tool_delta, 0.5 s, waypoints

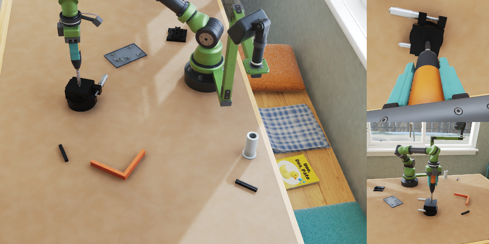R -318 1123 1458, 1 100 -1, 14 -1 -99, 36. Camera 1354, 3 70 71, 100 -4 0

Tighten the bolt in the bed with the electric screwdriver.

R499500505500500500490
